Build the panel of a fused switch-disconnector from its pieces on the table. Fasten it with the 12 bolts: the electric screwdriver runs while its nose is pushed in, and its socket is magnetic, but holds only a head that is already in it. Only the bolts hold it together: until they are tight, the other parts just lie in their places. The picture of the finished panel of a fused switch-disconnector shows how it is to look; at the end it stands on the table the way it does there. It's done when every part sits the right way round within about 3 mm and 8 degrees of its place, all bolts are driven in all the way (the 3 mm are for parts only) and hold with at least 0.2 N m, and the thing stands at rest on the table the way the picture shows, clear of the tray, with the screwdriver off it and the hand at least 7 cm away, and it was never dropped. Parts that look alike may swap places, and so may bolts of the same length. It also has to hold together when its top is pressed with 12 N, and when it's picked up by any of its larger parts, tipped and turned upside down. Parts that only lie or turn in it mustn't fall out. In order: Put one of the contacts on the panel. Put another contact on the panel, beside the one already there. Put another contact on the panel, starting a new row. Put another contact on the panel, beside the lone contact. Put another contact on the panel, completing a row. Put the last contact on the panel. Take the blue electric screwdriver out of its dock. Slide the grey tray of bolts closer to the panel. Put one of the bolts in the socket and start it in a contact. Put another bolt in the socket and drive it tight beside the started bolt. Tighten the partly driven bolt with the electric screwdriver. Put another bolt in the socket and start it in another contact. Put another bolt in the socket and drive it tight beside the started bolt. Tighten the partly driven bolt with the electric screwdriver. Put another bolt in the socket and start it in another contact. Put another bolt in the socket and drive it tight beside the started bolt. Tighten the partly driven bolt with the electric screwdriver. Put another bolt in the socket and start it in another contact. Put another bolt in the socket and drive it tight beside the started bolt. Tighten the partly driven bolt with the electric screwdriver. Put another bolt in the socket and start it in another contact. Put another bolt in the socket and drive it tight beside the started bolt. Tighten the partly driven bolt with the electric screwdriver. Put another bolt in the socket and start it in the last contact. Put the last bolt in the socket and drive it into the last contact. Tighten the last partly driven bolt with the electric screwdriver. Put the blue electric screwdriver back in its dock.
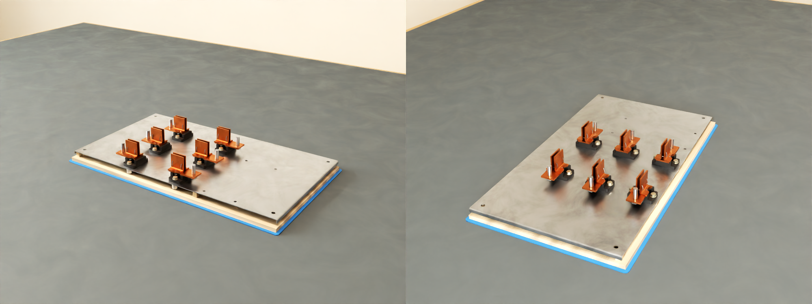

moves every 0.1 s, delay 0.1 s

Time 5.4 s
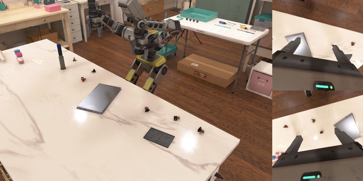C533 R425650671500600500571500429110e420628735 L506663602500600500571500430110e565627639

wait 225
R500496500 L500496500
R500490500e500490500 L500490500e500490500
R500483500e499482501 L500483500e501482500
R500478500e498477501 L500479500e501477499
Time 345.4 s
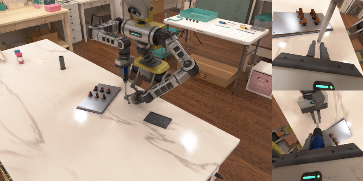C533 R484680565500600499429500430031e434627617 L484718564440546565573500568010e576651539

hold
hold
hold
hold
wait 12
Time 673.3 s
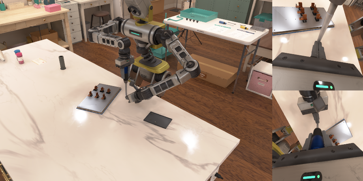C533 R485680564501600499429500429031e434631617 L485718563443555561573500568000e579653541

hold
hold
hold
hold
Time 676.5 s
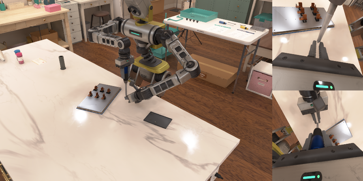C533 R485680564502600499429500429031e434631617 L485718563443555561573500568011e579653541

hold
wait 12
R500498500 L501500499
R501493500 L505498495
R498488502 L509497490501498497500
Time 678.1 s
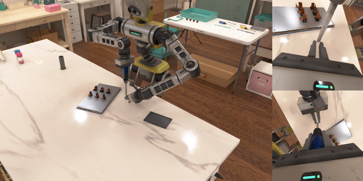C533 R485680564502600499429500429031e434631617 L486718563443555561573500568011e579653541

R488488510 L514499484504490489500
R476492518 L517503480507483480503
R467498525e467505523 L516504481510478475500
R462503529 L515504483511475472500e505485499
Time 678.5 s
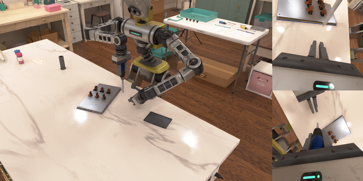C533 R478676569502600498429500429031e428629620 L492718556445562556559481579014e583650542

R460506530 L515504484510473471495
R459506529 L514503485509473472500
R460506529 L515504485510472473500
R461504529 L515504484509470474500
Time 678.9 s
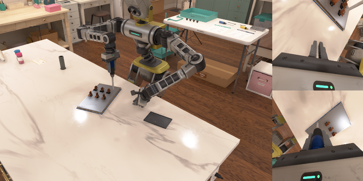C533 R460678581502600498429500430031e413633633 L498719549453575546511453587008e585644542

R461502529 L516503483507469474500
R462502529 L516503483506468475500
R465507526 L516502484505467477500
R472511522 L516502485504466478500
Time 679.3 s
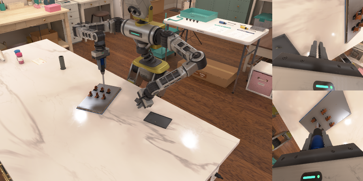C533 R443680594502600498429500429031e402635651 L505721542464586536453450573008e586641542

R484514513 L516503485503465479500
R495513504 L514503484502464480500
R499508500 L515504483501464482500e498494499
L516504482500463483500
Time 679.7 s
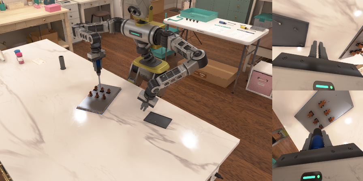C533 R437686598501600498429500429031e398638660 L512722535476594524412468535008e587639542

L517504483499463483500
L516503484498463484500
L514503485497466486500
L511505488498472488500
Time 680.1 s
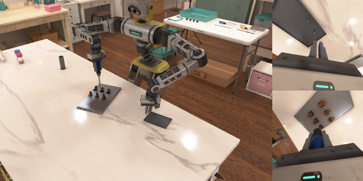C533 R437686598501600499429500429031e398638660 L519723528489599513402491483008e587638542

L507509493499483492500
L504511497499492497500
L502507499
L500502500500500500500
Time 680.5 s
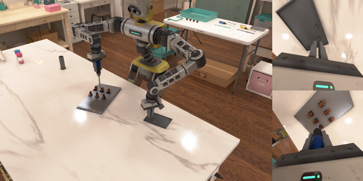C533 R437686598501600498429500429031e398638660 L522727526496599509408500462008e584638541

hold
L500500500
hold
hold
hold
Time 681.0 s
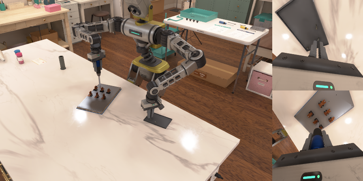C533 R437686598501600498429500429031e398638660 L522727525496599509407500462008e584638541

hold
hold
hold
hold
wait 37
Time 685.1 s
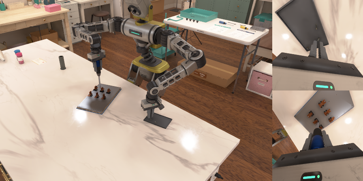C533 R437686598501600498429500429031e398638660 L522727525496599509407500462008e584638541

hold
hold
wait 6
R501500500 L500503500
R501502500 L501506500
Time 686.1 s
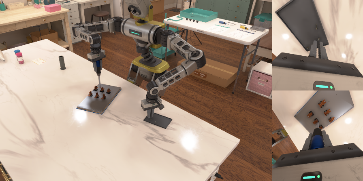C533 R437686598501600498429500429031e398638660 L522727525496599509407500462008e584638541

R500504500 L502506500
R500504500 L501504500
R500503500 L500503500
R500502500 L500503499
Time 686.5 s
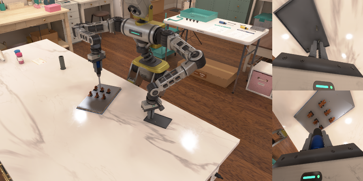C533 R437688598501600498429500429031e398639660 L522729526496599509407500462008e584639541

R499502500 L500502499
R499503500 L500502500
R500502500
R501501500 L499501500500500500503
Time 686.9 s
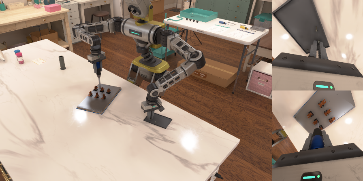C533 R437689598501600498429500429031e398639660 L522730525496599509408500462008e583639541

L499501500500500500503
R501501500 L499501500500500500489
R500501500
R500501501
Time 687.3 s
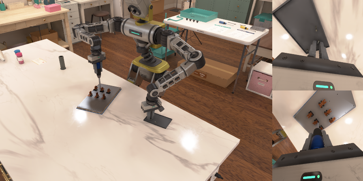C533 R437690598501600498429500429031e398640660 L522730525496599509408500462009e583640540

R499501501
R498502499
R499502498
R501502498
